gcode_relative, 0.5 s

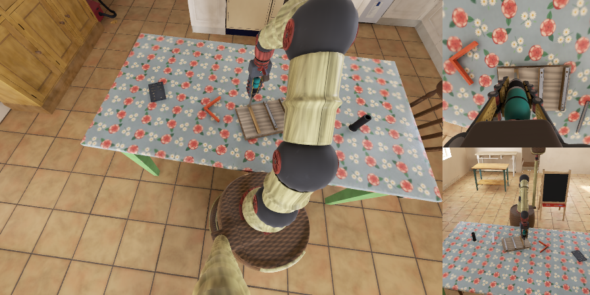R 587 -193 924, 1 0 -100, -7 -100 0, 34. Base. Camera 33 171 1632, 38 -13 -91, -31 -95 0

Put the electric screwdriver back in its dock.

G91 G1 X-0.1 Y0.1 Z0.3 A0.0 B0.0 C0.0 S0.0
